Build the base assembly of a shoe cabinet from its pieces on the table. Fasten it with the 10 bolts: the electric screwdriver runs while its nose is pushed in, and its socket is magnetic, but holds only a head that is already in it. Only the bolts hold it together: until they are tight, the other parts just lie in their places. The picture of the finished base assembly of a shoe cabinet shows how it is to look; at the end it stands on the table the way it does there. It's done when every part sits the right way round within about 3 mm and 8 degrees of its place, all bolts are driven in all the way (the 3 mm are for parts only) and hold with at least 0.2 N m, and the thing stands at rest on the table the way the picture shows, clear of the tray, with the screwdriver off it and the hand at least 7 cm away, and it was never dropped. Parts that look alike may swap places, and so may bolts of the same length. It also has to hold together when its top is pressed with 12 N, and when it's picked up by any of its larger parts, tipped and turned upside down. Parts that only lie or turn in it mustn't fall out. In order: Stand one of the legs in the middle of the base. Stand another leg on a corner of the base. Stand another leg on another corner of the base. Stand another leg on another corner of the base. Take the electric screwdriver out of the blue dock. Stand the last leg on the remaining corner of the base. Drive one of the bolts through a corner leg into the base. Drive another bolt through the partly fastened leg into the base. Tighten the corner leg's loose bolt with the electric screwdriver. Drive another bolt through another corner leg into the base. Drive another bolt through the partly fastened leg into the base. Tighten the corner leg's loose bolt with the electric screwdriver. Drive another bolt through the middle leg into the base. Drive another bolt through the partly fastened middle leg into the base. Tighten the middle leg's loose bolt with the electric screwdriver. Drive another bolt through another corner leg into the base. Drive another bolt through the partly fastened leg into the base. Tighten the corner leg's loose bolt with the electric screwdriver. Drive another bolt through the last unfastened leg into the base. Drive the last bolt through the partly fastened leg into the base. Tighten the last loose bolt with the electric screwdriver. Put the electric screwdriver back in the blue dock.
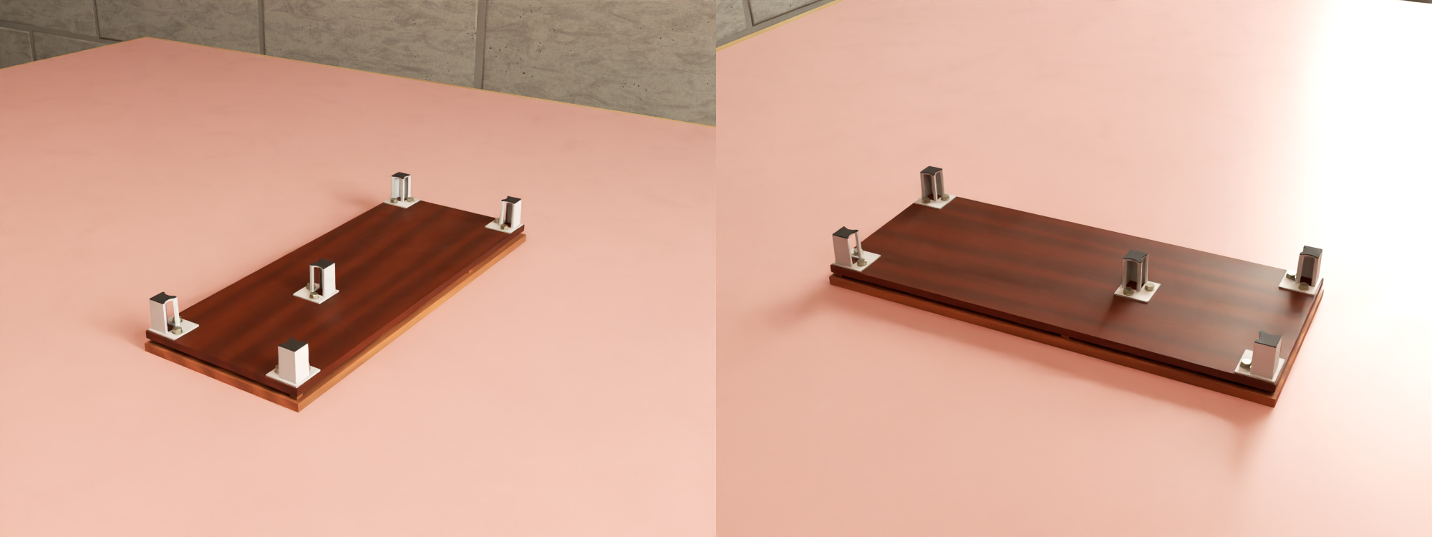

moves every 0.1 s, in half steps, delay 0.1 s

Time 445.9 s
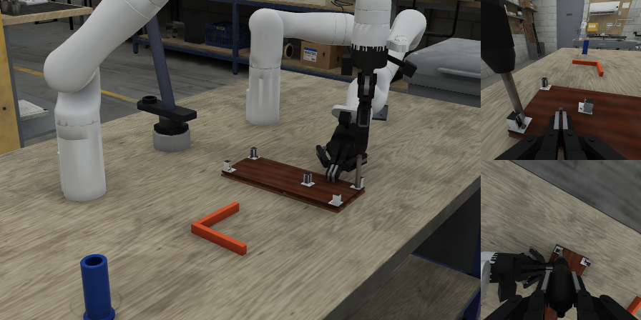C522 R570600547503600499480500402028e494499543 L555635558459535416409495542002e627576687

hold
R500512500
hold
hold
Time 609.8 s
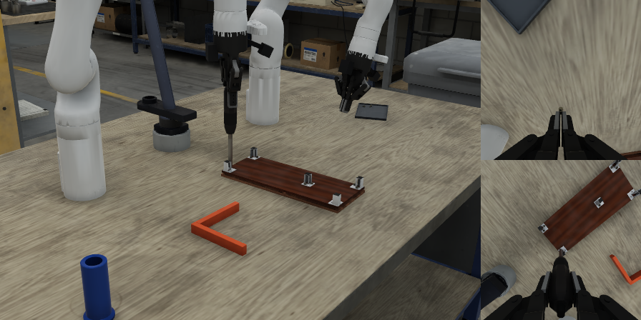C522 R499598573503600500523499403028e442469547 L579627651473593476550492414002e572479685

L448494426463566496500
L447494425461568496500
L444496424459566494500
L444498424457564491500
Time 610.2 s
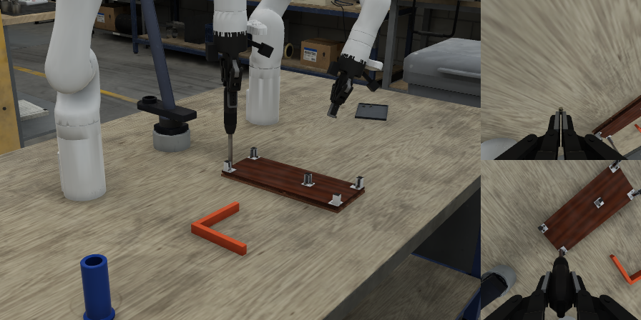C522 R499598573503600500523499403028e442469547 L567625635462587469502467406002e579484689

L444498424454564491500
L444498424453564489500
L444498424453562489500
L443500423452560488500
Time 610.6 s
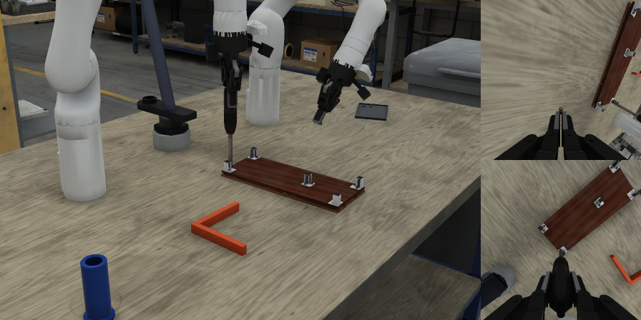C522 R499598573503600500523499403028e442469547 L553624619452579463458442431002e592495692

L443500423447558486500
L443500423446556484500
L444502422446554484500
L446504420445554483500
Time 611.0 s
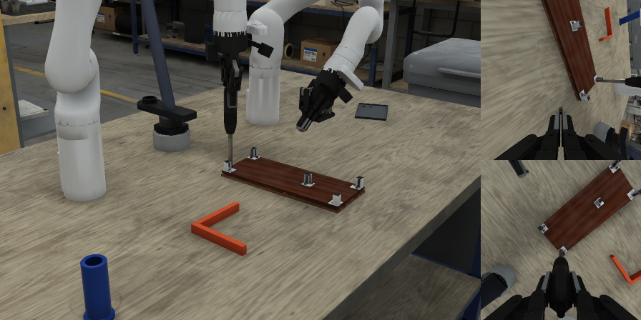C522 R499598573503600500523499403028e442469547 L540623604442570458430431480002e608512688

L444506422442552483500
L443508423441548481500
L446508423441546481500
L446508423440544479500
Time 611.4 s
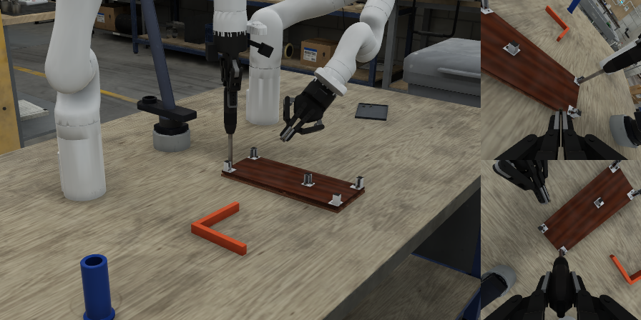C522 R499598573503600500523499403028e442469547 L528624589435560454425445536002e621534676

L446512428441542478500
L447514432442538480500
L455518441453530484500
L462522453464522488500
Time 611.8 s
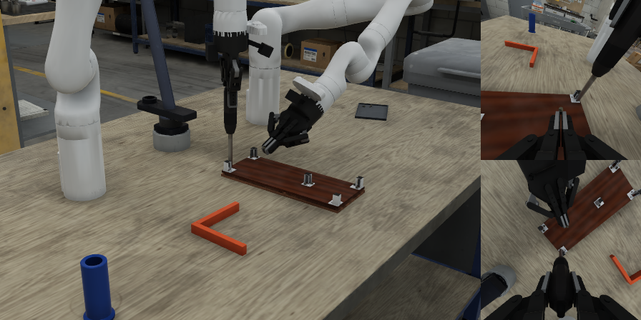C522 R499598573503600500523499403028e442469547 L517627575429551452436480574002e625553662

L475524469475514492500
L485526481486506496500
L492522491
L493514495
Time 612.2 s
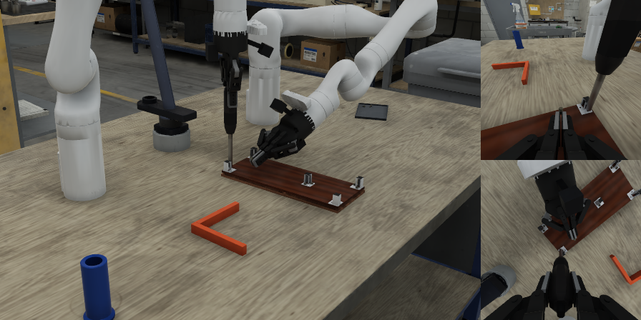C522 R499598573503600500523499403028e442469547 L512632569427547451442496582002e625563656

hold
L500504500
hold
hold
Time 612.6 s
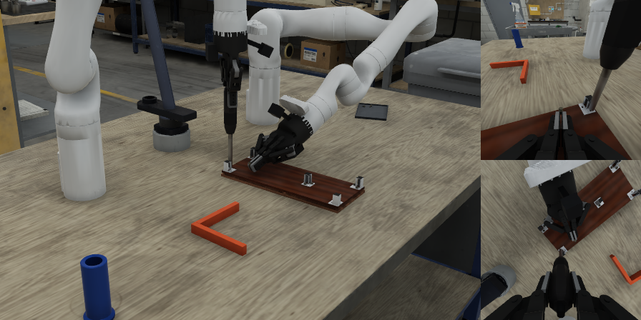C522 R499598573503600500523499403028e442469547 L511634569427547450442495581002e625563655

hold
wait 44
R498500501 L500502500
L500506500
L500510500
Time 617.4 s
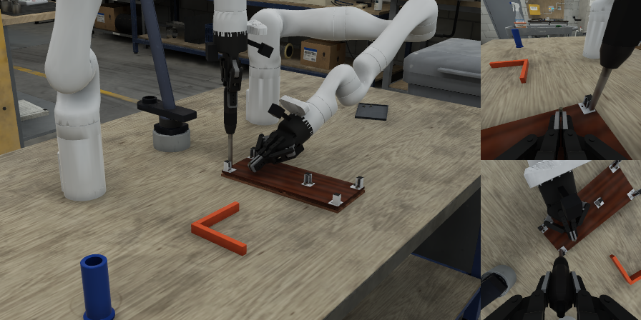C522 R499599573503600500523499403028e442469547 L511634569427547450442495581002e625564655

R500500500 L500508500
L500504500
R501500502
R498500501
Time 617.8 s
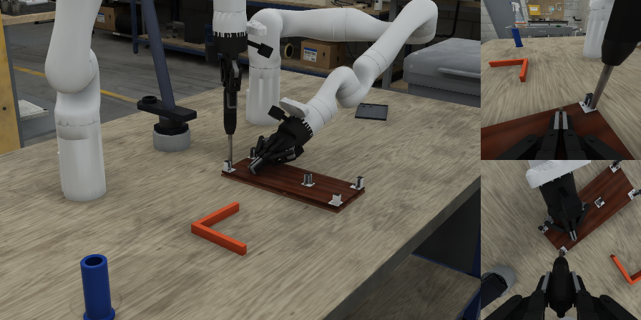C522 R499599574503600500523499403028e442469547 L511635569427547450442495581002e625565655

hold
R499498498
R499498496
R502498496
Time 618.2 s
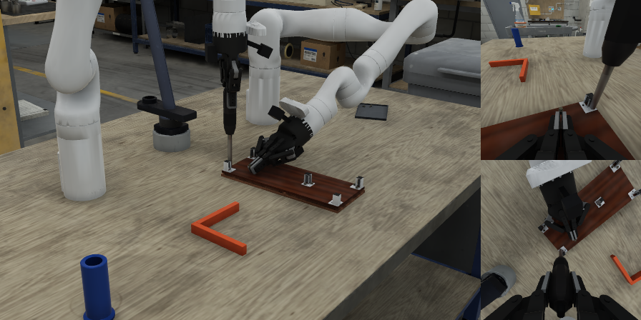C522 R499599574503600500523499403028e442469547 L511635569427547450442495581002e625565655

R503498497
R503498503
R501500504
R498500504
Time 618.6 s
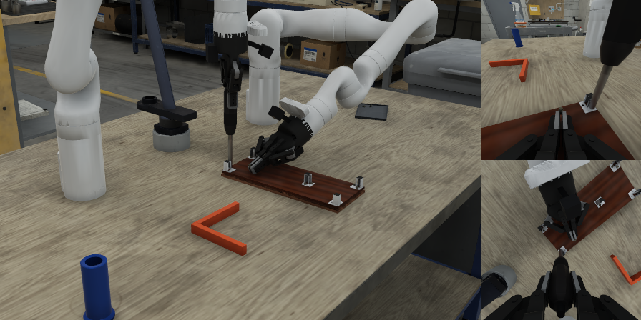C522 R499599574503600500523500403028e442469547 L511635569427547450442495581002e625565655

R496498501
R497498500
R502500499
hold
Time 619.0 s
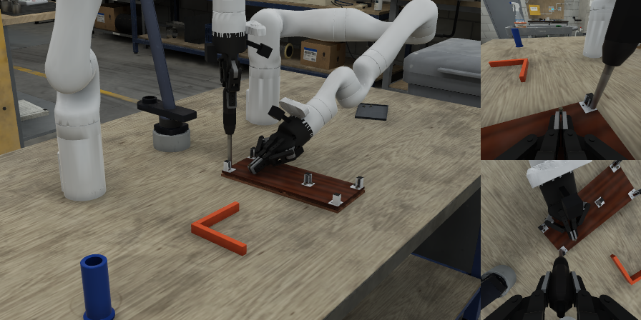C522 R498599574504600500523499403028e442469547 L511635569427547450442495581002e625565655

R502502499
hold
hold
hold
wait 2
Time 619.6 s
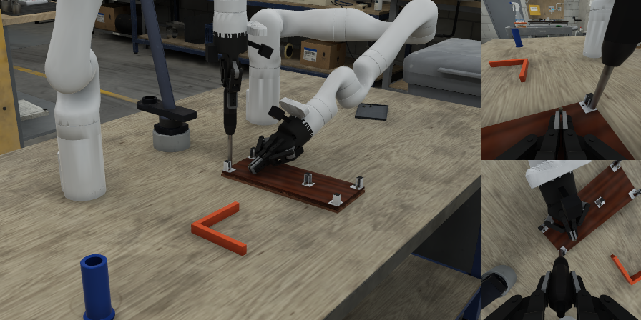C522 R499599574503600500523500403028e442469547 L511635569427547450442495581002e625565655

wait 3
R499504498
R499506498
R500508500
hold
hold
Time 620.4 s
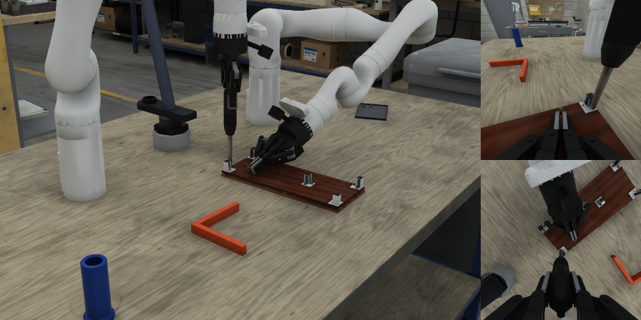C522 R499599574503600500523499403028e443470547 L511635569427547450442495581002e625565655

R499506498
hold
hold
hold
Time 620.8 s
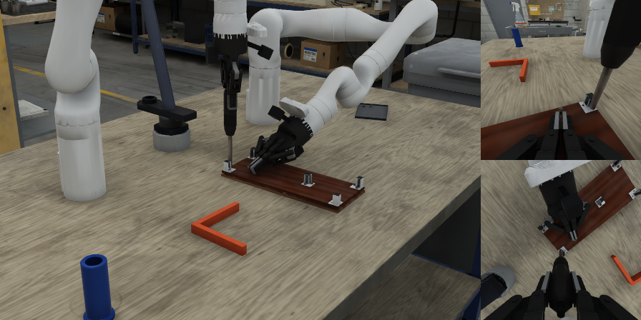C522 R499600574503600500523500403028e443470547 L511635569427547450442495581002e625565655

hold
hold
hold
hold
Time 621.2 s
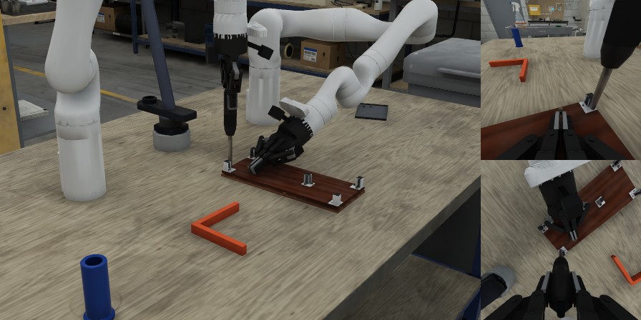C522 R499600574503600500523500403028e443470547 L511635569427547450442495581002e625565655

hold
hold
hold
hold
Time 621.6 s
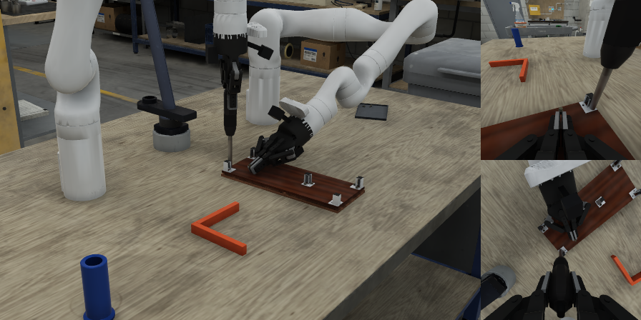C522 R499600574503600500523500403028e443470547 L511635569427547450442495581002e625565655

R500500500
R500498500
hold
hold
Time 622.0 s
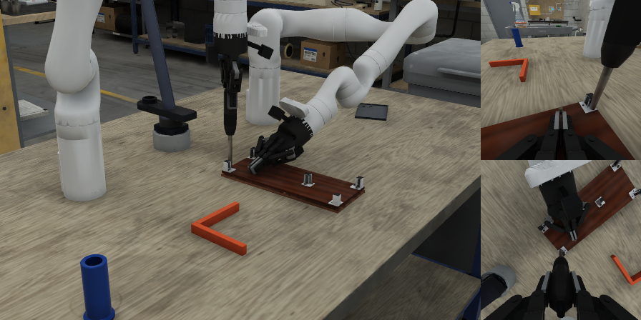C522 R499599574503600500523500403028e443469547 L511635569427547450442495581002e625565655

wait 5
R500500500
R500496500
R500490500
R503476500
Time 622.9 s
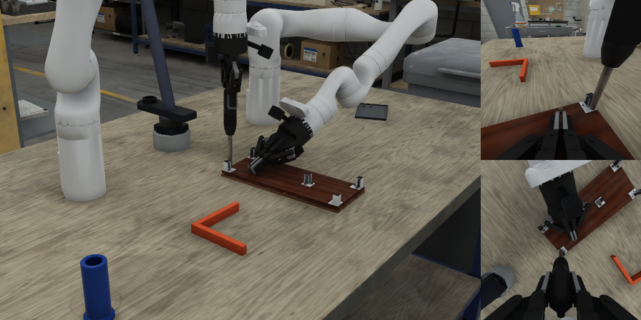C522 R499599574503600500523499403028e442469547 L511635569427547450442495581002e625565655

R506458501
R510442500 L500502500
R513428497 L500498500
R521418488 L500486500
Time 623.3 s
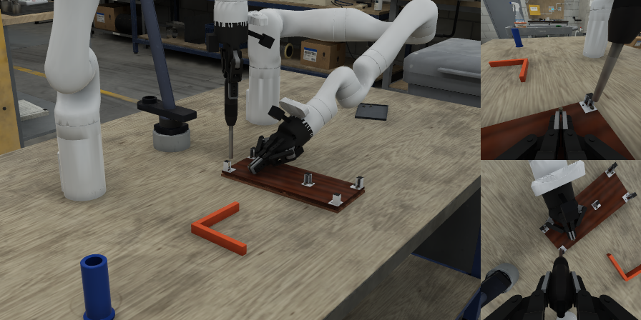C522 R500590573504600500523499403028e436468546 L511635569427547450442495581002e625564655

R523422481 L498472501497500503500
R517452486 L495462504493500508500
R509482492 L494458505489500514500
R516492485 L489458506487502519500
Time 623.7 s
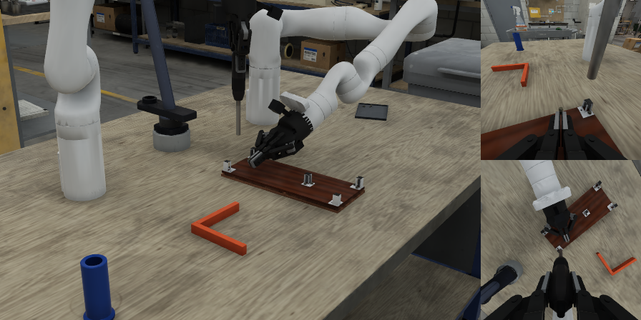C522 R504577571503600500523500403028e434468546 L511629569425543449442496581002e626568660

R525486477 L491464508485502520500
R522492480 L492474506488500517500
R512502490 L495484504492500512500
L496492501
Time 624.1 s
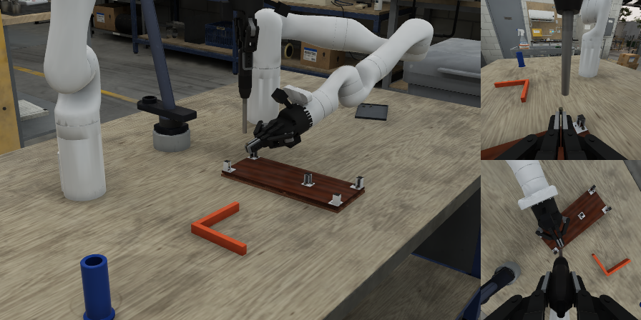C522 R508575567503600500523500403028e437468545 L509622571421528446443496582002e627584670

hold
hold
hold
Le498520510
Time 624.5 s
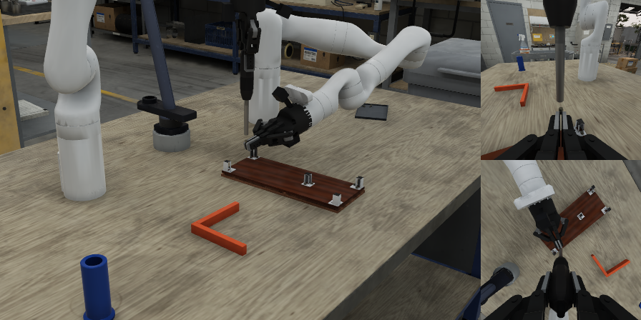C522 R508576567503600500523499403028e437468545 L509621571420527446443496582002e627586670

hold
hold
hold
hold
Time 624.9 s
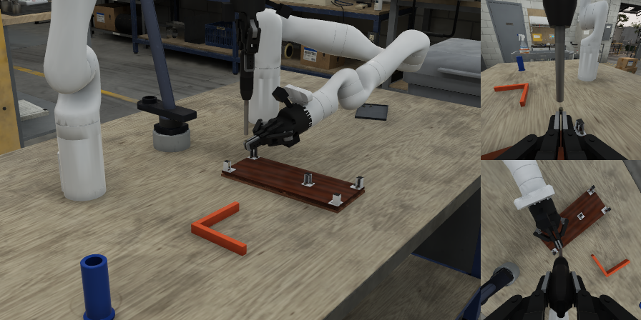C522 R508576567503600500523499403028e437468545 L509621571420527446443496582002e626588671

hold
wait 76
R500504500
R501510502
R498514501
